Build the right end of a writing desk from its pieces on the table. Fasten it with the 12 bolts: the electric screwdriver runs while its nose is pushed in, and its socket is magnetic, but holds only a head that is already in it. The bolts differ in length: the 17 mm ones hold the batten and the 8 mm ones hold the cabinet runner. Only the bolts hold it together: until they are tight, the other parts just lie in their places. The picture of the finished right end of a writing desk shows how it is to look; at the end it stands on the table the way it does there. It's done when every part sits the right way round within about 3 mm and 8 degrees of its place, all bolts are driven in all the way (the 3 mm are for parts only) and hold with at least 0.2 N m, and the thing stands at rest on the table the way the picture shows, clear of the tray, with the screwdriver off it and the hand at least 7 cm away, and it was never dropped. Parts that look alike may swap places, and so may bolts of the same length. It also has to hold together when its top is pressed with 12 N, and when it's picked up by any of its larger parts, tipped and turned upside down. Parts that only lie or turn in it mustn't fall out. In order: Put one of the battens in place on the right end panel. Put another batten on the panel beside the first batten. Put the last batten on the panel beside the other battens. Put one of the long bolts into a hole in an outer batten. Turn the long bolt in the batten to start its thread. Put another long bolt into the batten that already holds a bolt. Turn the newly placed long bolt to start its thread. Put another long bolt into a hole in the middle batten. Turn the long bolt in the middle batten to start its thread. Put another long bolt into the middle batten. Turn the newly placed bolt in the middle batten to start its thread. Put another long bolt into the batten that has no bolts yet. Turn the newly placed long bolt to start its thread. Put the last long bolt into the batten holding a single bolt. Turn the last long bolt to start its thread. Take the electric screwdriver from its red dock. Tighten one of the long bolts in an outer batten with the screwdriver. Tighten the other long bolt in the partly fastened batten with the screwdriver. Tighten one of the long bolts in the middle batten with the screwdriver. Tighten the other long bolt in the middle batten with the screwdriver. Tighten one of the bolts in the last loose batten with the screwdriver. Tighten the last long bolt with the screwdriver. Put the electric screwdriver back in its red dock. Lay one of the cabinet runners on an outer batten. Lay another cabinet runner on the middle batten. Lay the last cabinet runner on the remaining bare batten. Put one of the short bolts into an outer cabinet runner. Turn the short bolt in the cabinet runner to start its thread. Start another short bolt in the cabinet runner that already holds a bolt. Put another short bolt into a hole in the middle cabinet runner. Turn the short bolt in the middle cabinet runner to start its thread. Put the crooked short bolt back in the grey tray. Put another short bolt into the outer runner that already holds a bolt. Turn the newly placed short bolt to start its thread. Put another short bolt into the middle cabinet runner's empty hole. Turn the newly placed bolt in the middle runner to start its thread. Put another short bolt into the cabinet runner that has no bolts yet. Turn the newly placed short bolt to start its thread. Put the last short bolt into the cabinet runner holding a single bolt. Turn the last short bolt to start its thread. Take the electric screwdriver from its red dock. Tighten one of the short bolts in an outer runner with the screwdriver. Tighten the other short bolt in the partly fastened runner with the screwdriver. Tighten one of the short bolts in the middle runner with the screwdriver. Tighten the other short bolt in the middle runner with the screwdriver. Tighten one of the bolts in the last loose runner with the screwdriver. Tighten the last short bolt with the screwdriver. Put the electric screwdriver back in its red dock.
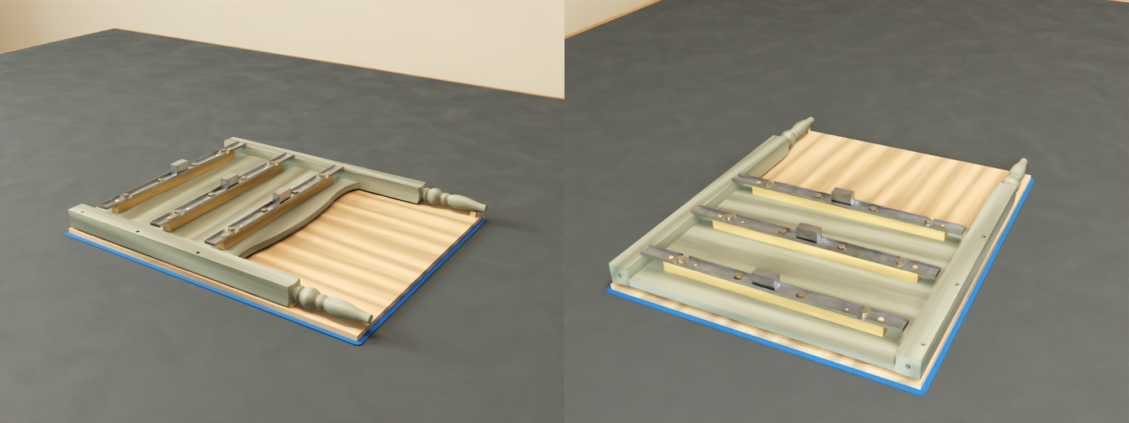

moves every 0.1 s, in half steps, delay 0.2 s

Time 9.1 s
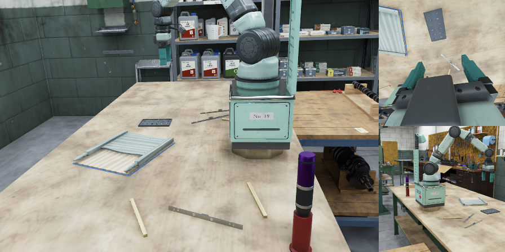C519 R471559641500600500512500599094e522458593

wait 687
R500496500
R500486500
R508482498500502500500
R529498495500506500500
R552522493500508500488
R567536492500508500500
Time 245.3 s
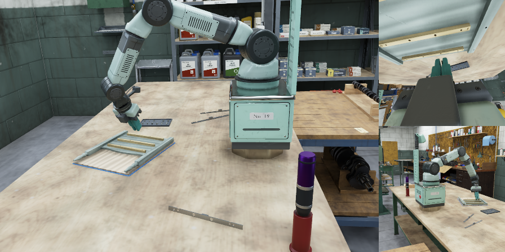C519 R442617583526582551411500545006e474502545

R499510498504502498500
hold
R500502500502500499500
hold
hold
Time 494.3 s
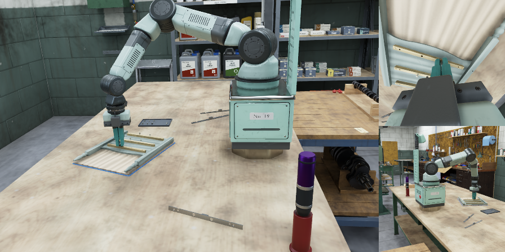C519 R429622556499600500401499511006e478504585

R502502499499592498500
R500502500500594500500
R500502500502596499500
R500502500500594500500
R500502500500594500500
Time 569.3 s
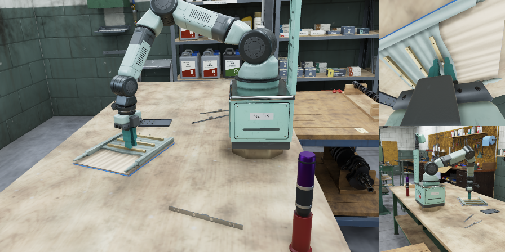C519 R440622551500600500438500421011e479500585

hold
R500500500500500500497
hold
hold
hold
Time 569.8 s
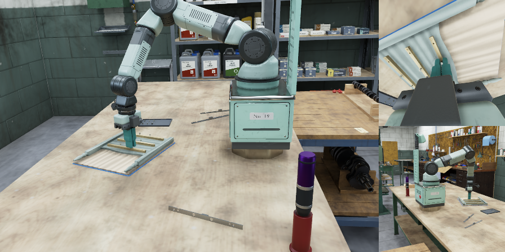C519 R440622551500600500438501421006e479500585

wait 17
R500502500
R497502499
R497504499
hold
R499502498
hold
R500502500
R501500502
R501502502
hold
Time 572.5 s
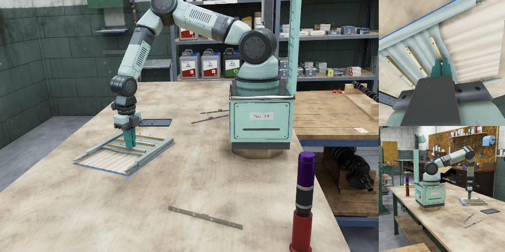C519 R440622551501600500438501421006e479500585

R500502500
R500502500500506500500
R500502500500522500500
R500502500500542500500
R500502500500566500500
R500502500500582500500
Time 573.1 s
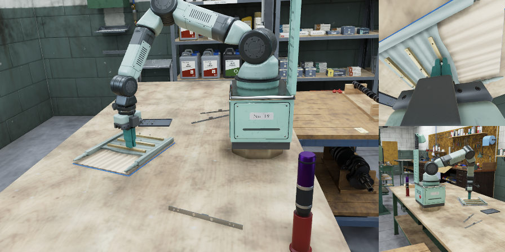C519 R440622551500600500430500429006e479499584

R500502500500592500500
R500502500502594499500
R500502500502594499500
R502500499500592500500
R501502497500592500500
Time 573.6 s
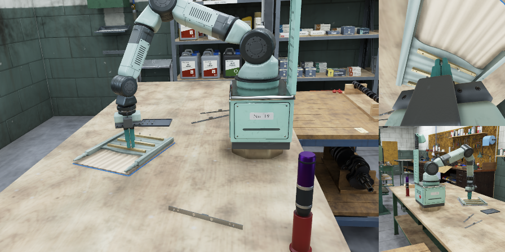C519 R440622551501600500400501500006e478495575

R499502498500594500500
R499502498500592500500
R499502498500592500500
R499502498500592500500
R499500498501592502500
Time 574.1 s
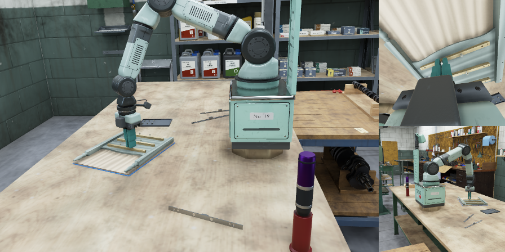C519 R440622551501600500444500583006e478492565

R499500498501594502500
R499502498500594500500
R499502498498594501500
R496502497498592501500
R497500499500592500500
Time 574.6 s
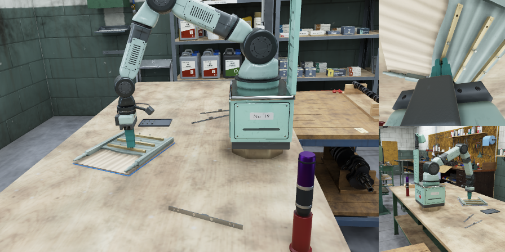C519 R441622551501600500527500596006e479491556

R497500499501594502500
R497500499501594502500
R497502499501594502500
R497502499500594500500
R498502501500594500500
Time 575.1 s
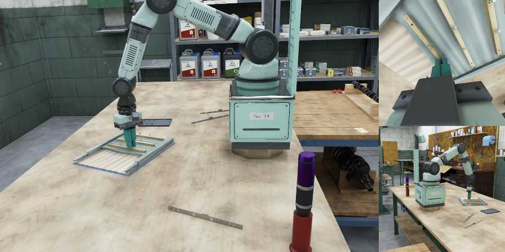C519 R440622550501600500587499549006e479491547

R500500500501594502500
R500502500501592502500
R500502500501594502500
R500502500500594500500
R499502498500592500500
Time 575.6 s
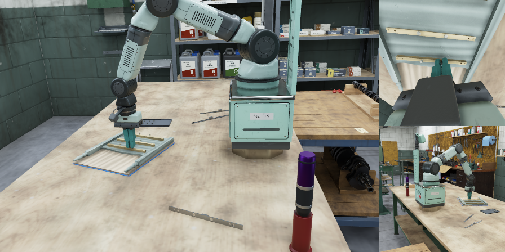C519 R440622551500600500593500464006e480493538

R499500498500594500500
R499500498500594500500
R499502498500594500500
R499502498501594502500
R499502498501592502500
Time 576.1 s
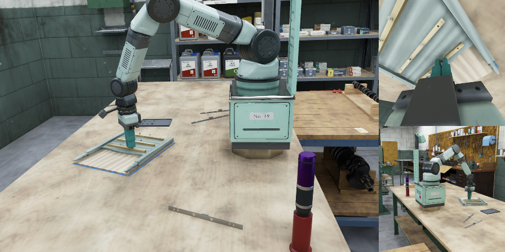C519 R440622551500600500531500405006e481496528

R497500499500588500500
R497500499500570500500
R497502499500548500500
R497502499501524502500
R498502501501508502500
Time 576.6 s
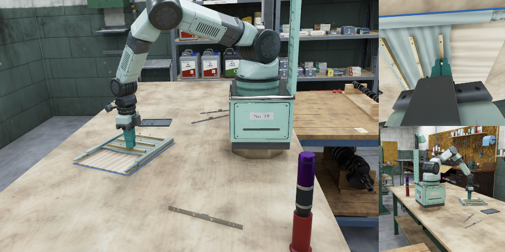C519 R440622551501600501458501409006e483500521

hold
hold
Re500506491
hold
hold
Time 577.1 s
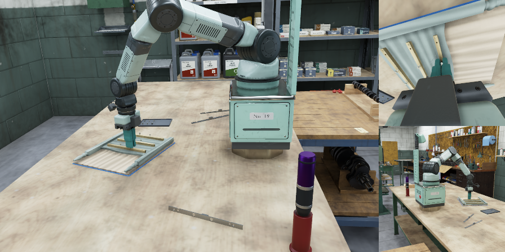C519 R440622551501600501451501413006e483501519

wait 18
R500500500
hold
hold
R500498500
hold
hold
hold
hold
hold
hold
hold
hold
hold
hold
hold
R500498500500500500508
hold
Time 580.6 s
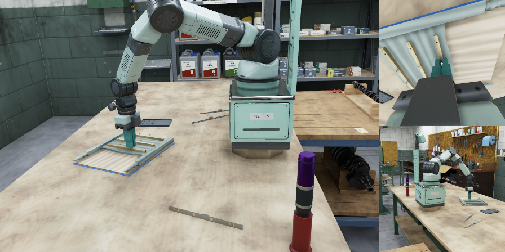C519 R440622551500600501452501413006e483501519

hold
R500500500
hold
hold
hold
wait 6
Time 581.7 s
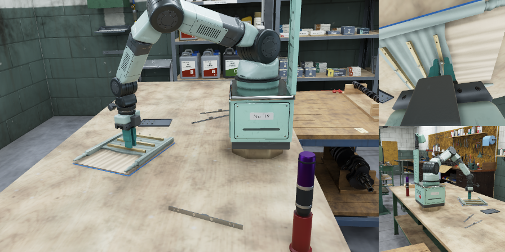C519 R440621551500600501452501413014e483501519

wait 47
R500496500
R500486500
R500472500498498501500
R502456499498492501500
R503442496500484500500
R510426488500476500500
R516418479500468500500
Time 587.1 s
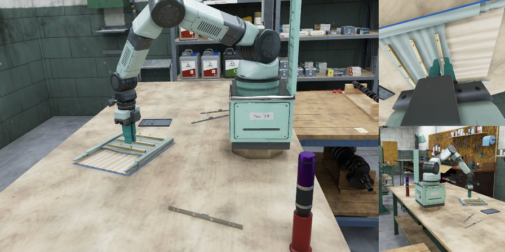C519 R440612550500600500457500410014e487494519

R522410467500458500500
R528414457501454497503
R536424447501452497500
R544432439500450500504
R548440434500448500500
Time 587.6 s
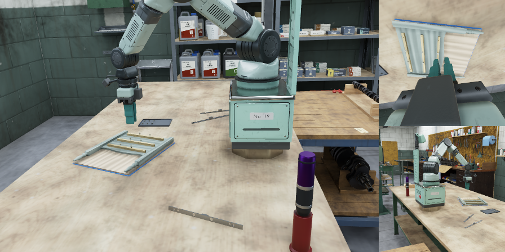C519 R446592542500600500489500401017e502475516

R549446432500448500503
R549452427500448500500
R552458424501448497504
R555466422501448497500
R558470418500448500504
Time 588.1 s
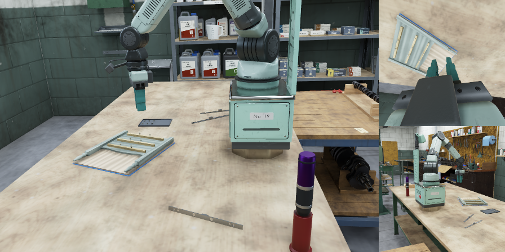C519 R459576524499600500537500407027e521462515

R557474421500450500500
R559474420499448498504
R559476420499448498500
R552480428500454500500
R529490459500476500500
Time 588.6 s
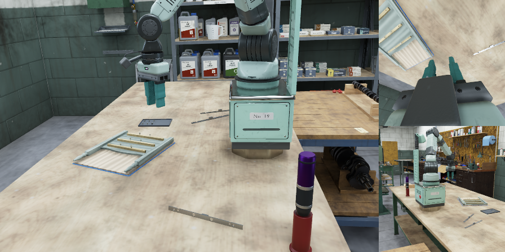C519 R475569503500600500577500436035e536455517

Re495494513
R503500496499498498504
R522494472500480500500e504492513
R548488439500460500503
R562486421500450500500e519492506
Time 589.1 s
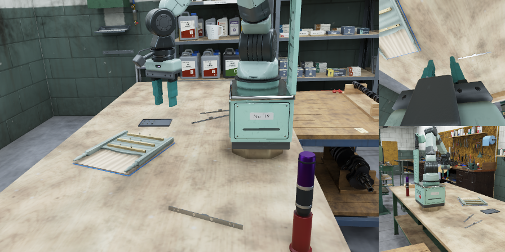C519 R482567494500600500587500451039e538454519

R561490419500450500504e506496508
R560490422499452498500e498498505
R563490420499450498500e499502498
R564494422500450500500
R566496421500448500505e504508480
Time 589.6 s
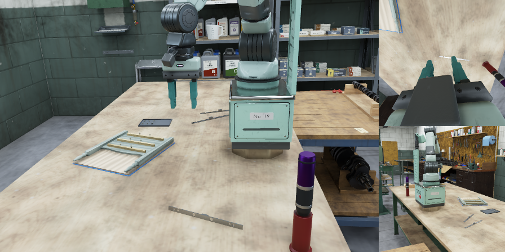C519 R498564474500600500600500494046e541453520

R566496421499448498500
R563496423499450498500
R568496420500448500500e503516470
R569496422498448501503
R567498423497448499500
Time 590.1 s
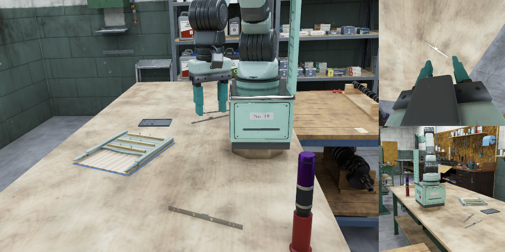C519 R516562453500600501591500541051e542456513

R567502423499448498500
R567504423500446500500
R569504422500444500500
R570504424500442500500
R569504427500440500500
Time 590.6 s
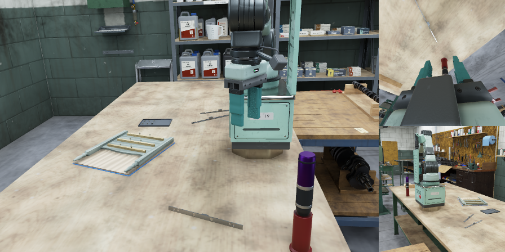C519 R537562430500600500556500583054e544463501

R563504434499442498500
R553506441499446498500
R543508450498452501500
R537508457498456501500
R530506470500462500500
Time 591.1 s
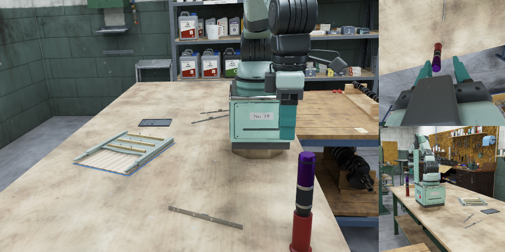C519 R551563415500600500511500599054e547474489

R519506480500470500500
R512504488500476500500
R505502493499482498500e489508496
R503504496499488498500
R499508498500494500500
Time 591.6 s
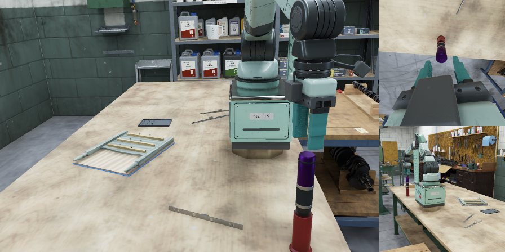C519 R557565408500600500481500598054e548479485

R500506500
hold
hold
hold
hold
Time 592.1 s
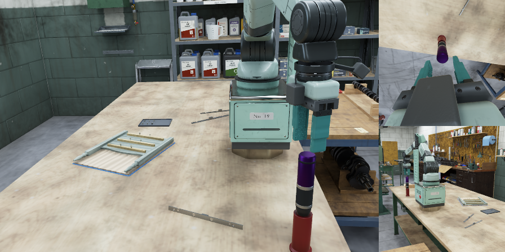C519 R557566408500600500477500597054e547480484

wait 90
R500500500500500500497
R500508500500500500507
R501520502500500500507
R501538502
R503552501
R503558501
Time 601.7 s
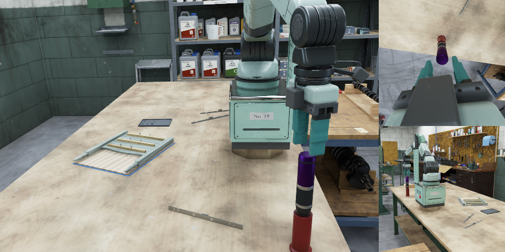C519 R557570408500600500477500597049e547481483

R501554502
R500546500
R501538502
R501528502
R498522501
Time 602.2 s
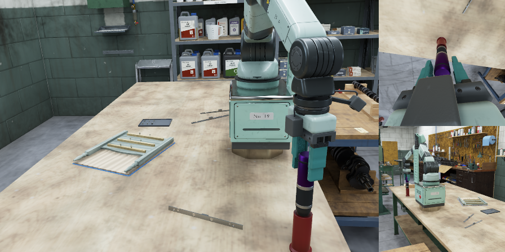C519 R558584409500600500477500597049e547486480

R497516499
R499512498
R499508498
hold
hold
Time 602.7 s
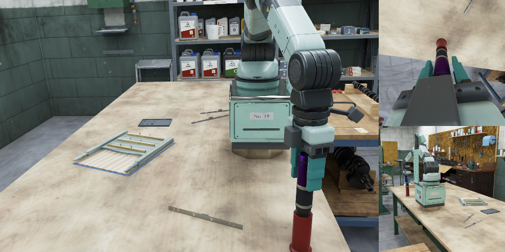C519 R558588408500600500477500597049e547488479

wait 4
R500500500500500500460
R500500500500500500460
R500500500500500500460
R500500500500500500460
R500500500500500500490
R500500500500500500490
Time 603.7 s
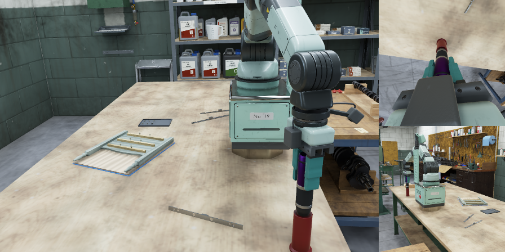C519 R558588408500600500477500597034e547488479

R500500500500500500490
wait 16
R500498500
R500488500
R500474500
R501452497
R500434496
R499420498
R496408502
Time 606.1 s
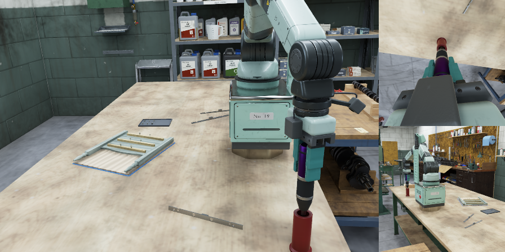C519 R558579408500600500477500597034e547485481

R486408513500494500500
R475416526500490500500
R457442545500486500500
R439462563500484500500
R430478572500484500500
